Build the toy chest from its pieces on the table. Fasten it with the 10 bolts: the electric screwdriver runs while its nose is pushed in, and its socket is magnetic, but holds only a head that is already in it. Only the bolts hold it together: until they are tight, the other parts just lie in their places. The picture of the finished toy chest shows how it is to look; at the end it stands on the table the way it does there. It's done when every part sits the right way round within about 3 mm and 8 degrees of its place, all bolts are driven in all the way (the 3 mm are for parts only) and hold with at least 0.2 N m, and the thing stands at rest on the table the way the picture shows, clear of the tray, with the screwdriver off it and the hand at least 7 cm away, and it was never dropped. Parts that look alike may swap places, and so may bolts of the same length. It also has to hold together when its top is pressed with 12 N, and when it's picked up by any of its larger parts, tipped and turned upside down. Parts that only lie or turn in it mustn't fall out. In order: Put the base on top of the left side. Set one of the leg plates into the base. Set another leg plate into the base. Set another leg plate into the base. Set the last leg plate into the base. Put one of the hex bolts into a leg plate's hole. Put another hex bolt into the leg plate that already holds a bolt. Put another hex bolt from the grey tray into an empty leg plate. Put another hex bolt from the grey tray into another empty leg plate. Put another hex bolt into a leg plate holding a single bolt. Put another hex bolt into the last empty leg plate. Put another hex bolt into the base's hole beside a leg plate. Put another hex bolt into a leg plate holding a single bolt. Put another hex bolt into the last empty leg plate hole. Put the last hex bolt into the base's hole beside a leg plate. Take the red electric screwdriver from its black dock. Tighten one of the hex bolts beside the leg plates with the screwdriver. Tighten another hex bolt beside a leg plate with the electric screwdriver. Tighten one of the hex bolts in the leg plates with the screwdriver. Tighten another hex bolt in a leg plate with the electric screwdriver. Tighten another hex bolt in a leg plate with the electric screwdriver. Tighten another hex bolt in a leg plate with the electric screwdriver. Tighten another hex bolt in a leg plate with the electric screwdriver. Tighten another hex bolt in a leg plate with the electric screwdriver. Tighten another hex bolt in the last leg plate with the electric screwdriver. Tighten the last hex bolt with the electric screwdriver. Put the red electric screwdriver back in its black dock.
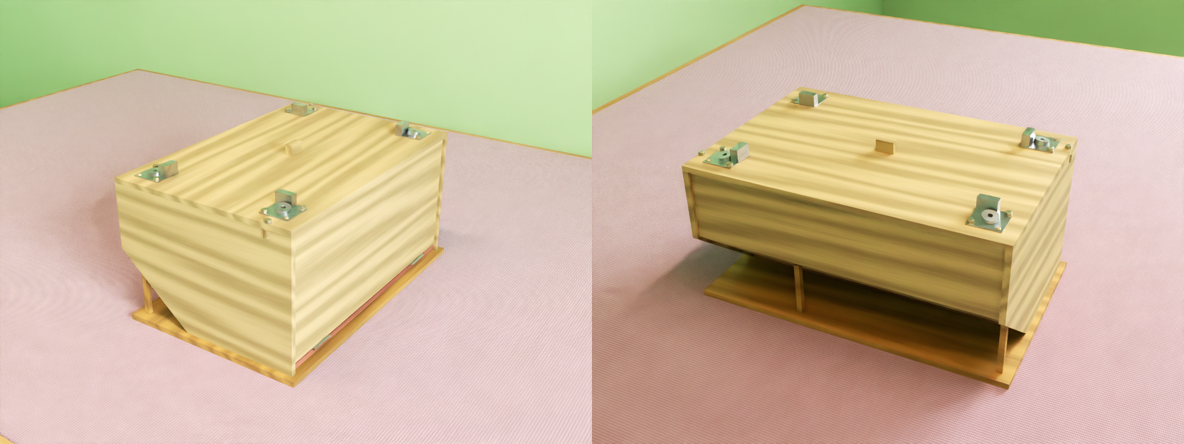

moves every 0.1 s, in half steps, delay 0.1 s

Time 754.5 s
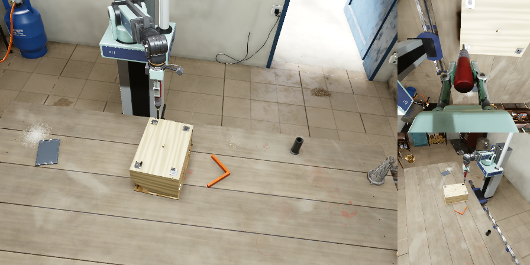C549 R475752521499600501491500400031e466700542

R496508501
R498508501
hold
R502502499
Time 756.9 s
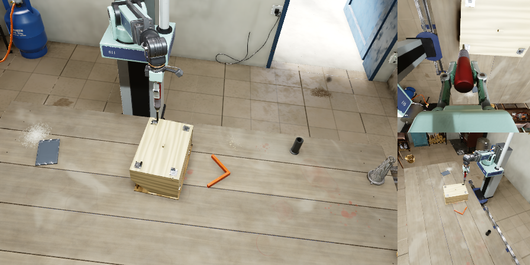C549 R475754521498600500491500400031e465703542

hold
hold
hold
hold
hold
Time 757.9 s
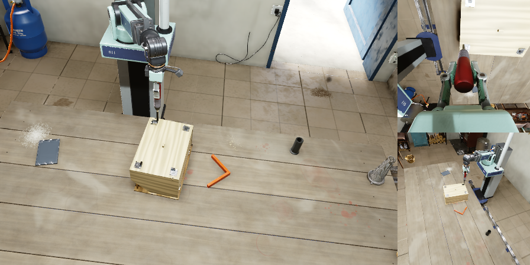C549 R475754521498600500491500400031e465703542

hold
hold
hold
hold
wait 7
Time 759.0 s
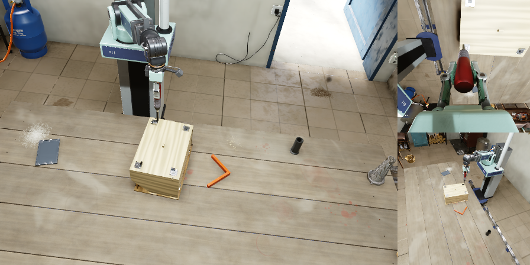C549 R475754521498600500491500400031e465703542

hold
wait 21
R500502500
R500504500
R500506500
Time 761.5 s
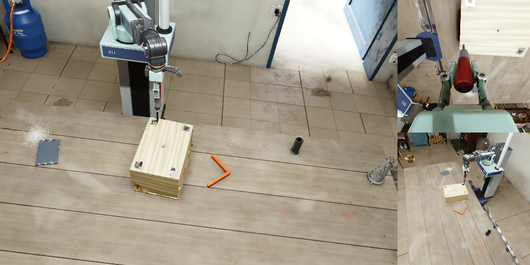C549 R475754521498600500491500400031e465703542

R500504500
R500500500
R502496499
hold
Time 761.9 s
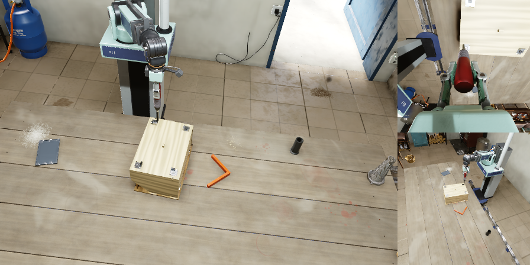C549 R475754521498600500491500400031e465703542

hold
R501500502
R500504503
R500506503
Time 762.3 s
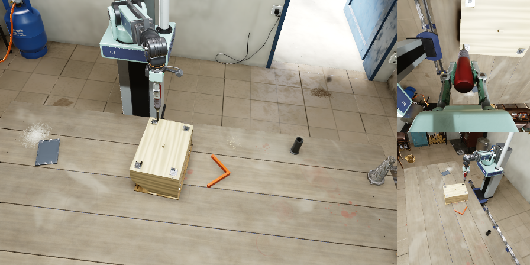C549 R475754521498600500491500400031e466703542

R500512500
R500514500
hold
R500510500
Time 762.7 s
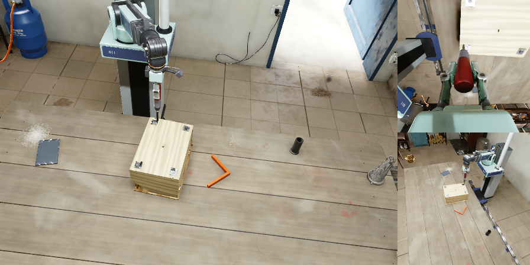C549 R475755521498600500491500400031e465703542

hold
hold
hold
hold
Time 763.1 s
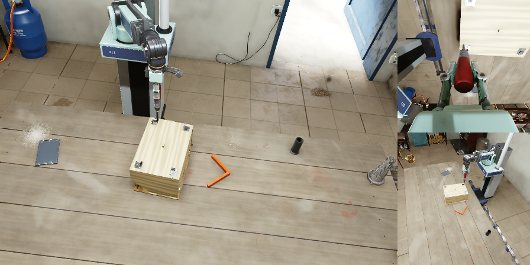C549 R475755521498600500491500400031e465704542

hold
R502508499
hold
R502508499
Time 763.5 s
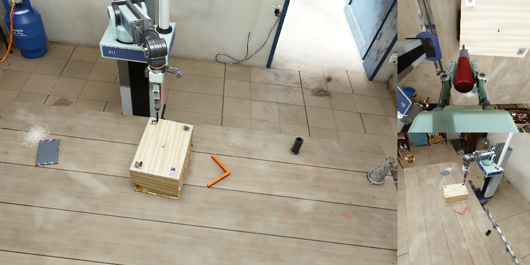C549 R475755521498600500491500400031e465704542

R500508500
hold
R500508500
hold
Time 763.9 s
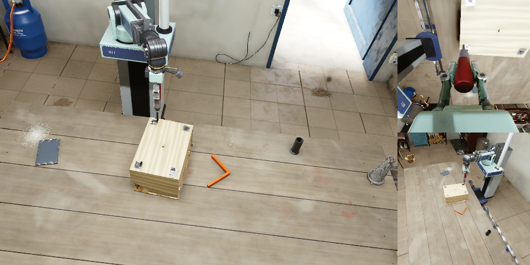C549 R475756521498600500491500400031e465704542

R500510500
hold
hold
hold
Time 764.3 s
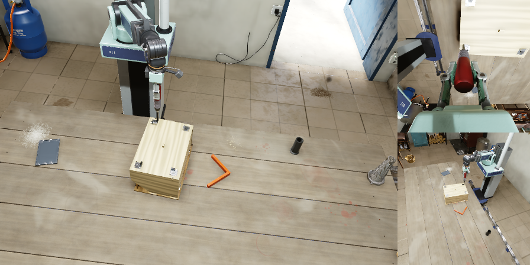C549 R475756521498600500491500400031e465704542

hold
hold
hold
hold
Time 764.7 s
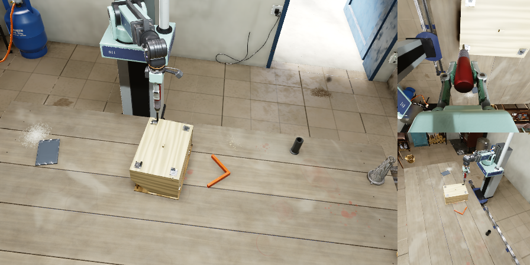C549 R475756521498600500491500400031e465704542

R500508500
R500510500
hold
hold
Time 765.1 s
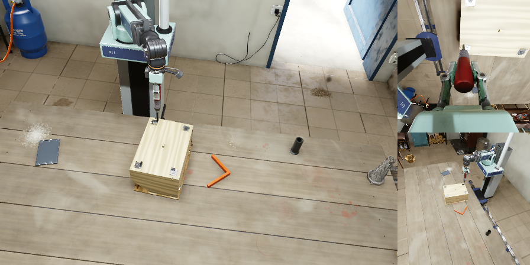C549 R475756521498600500491500400031e465704542

hold
R502510499
hold
hold
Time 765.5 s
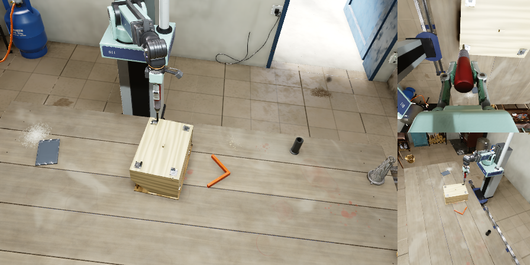C549 R475756521498600500491500400031e465704542

R500510500
hold
hold
R500510500
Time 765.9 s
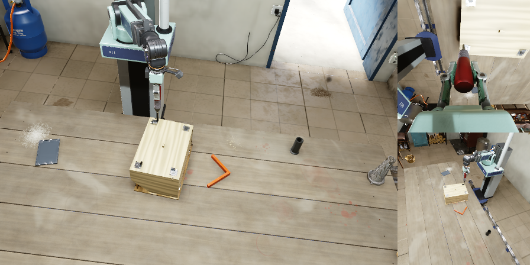C549 R475756521498600500492500400031e465704542

hold
hold
hold
hold
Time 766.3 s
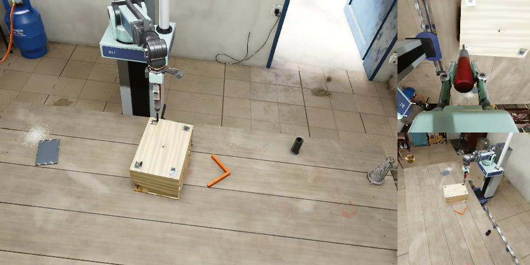C549 R475756521498600500491500400031e465704542

hold
hold
hold
hold
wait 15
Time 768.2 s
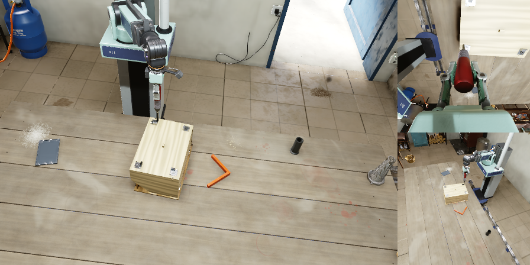C549 R475756521498600500491500400031e465704542

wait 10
R500506500
R500488500
R498470497
R482458486
R470456475
R463472472
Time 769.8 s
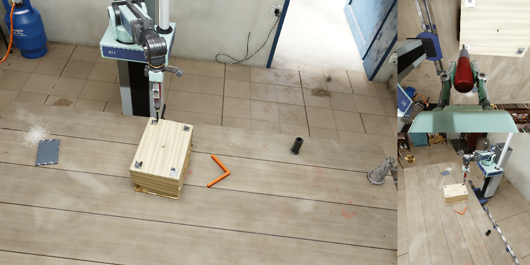C549 R474753520499600501491500400031e465701541

R471490477501500502500
R483504487
R494510495
R499510498
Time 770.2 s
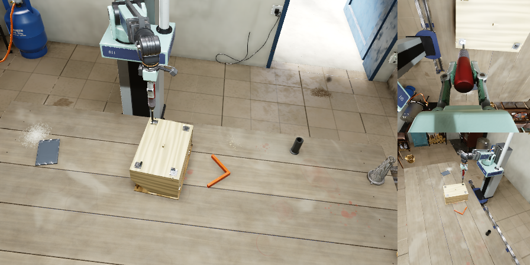C549 R469750516498600501491501400031e461699537

R499506498
hold
R500500500
hold
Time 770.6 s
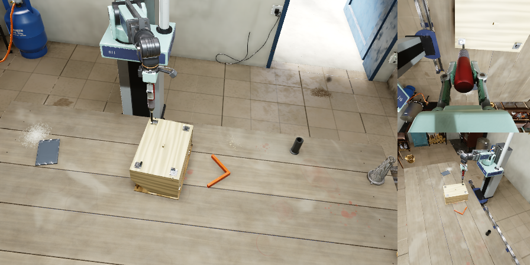C549 R469751516498600501491501400031e461700537

hold
hold
hold
hold
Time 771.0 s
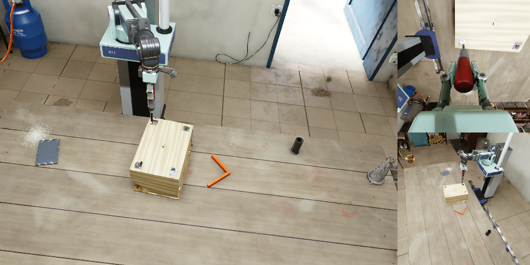C549 R469751516498600501491501400031e461700537

hold
hold
hold
hold
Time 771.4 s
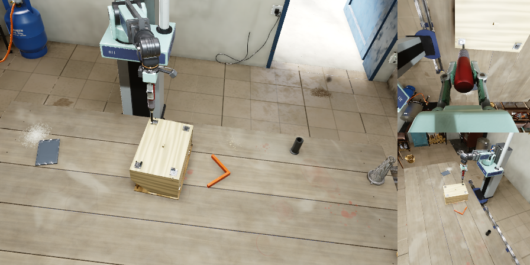C549 R469751516498600501491501400031e461700537

hold
hold
hold
hold
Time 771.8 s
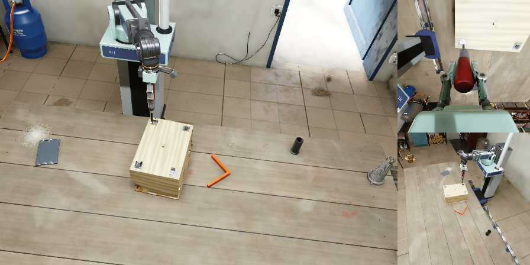C549 R469751516498600501491501400031e461700537

hold
hold
hold
hold
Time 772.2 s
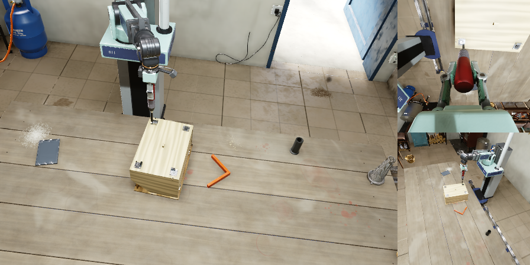C549 R469751516498600501491501400031e461700537

hold
hold
hold
hold
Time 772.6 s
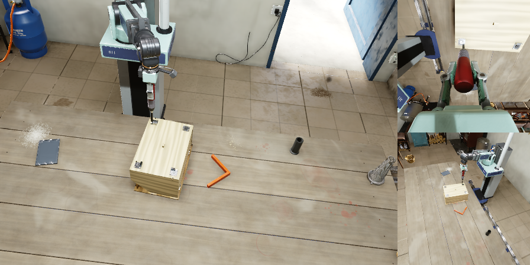C549 R469751516498600501491501400031e461700537

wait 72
R497500500
R494504499
R494506499
R496506498
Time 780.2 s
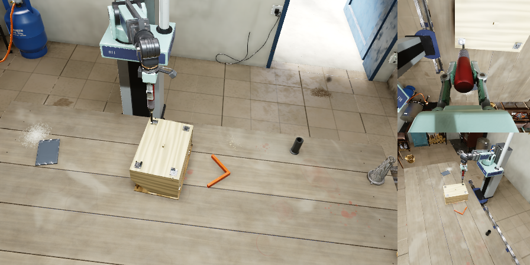C549 R468752516498600501491501400031e461701537

R497506500
R500504500
R500504500
R500502500
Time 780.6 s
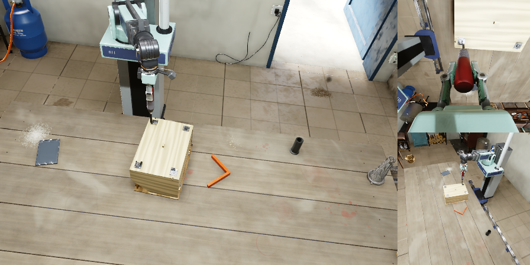C549 R468753516498600501491501400031e460702537

R500504500
R500506500
R500510500
R500514500
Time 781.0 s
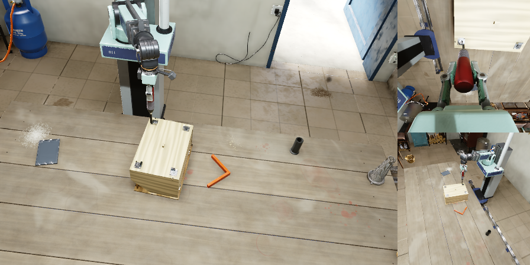C549 R468754516498600501491501400031e460702537

R501514502
R500512500
hold
R501508502
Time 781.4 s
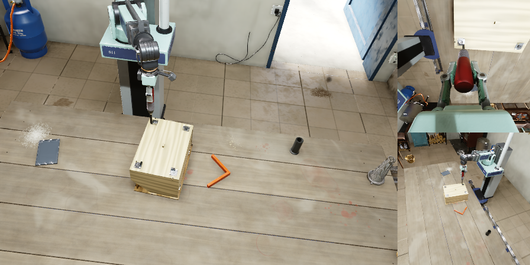C549 R468755515498600501491501400031e460703537

hold
hold
R500508500
hold
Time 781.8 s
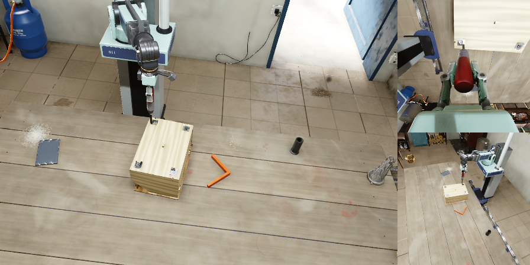C549 R468755516498600501491501400031e460703537

R500510500
hold
hold
hold
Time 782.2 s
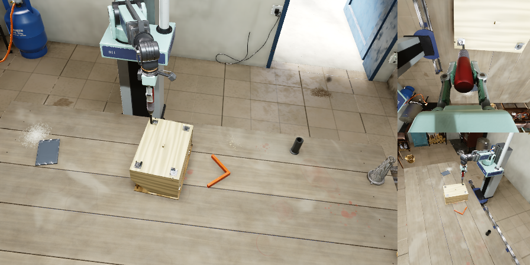C549 R468755516498600501491501400031e460704537

hold
hold
hold
hold
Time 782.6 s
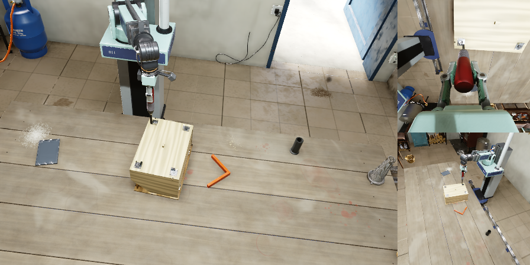C549 R468756516498600501491501400031e460704537

hold
R500508500
hold
hold
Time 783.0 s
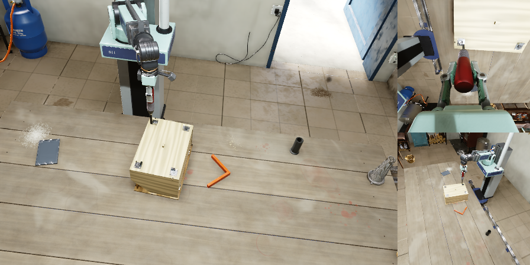C549 R468756516498600501491501400031e460704537

R500508500
hold
hold
R500508500
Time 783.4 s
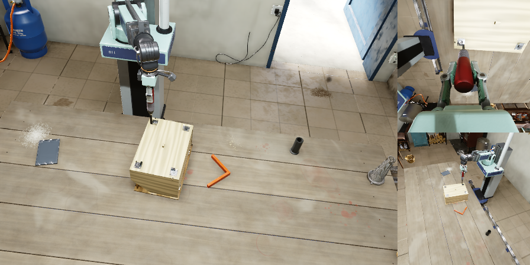C549 R468756516498600501491501400031e460704537

hold
R500510500
hold
hold
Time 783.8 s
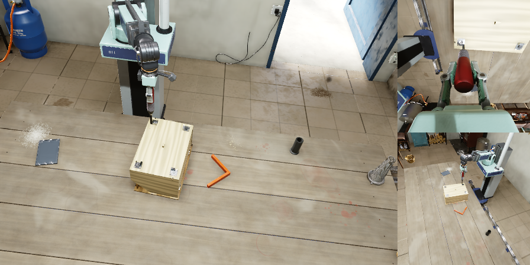C549 R468756516498600501491501400031e460704537

hold
hold
hold
hold
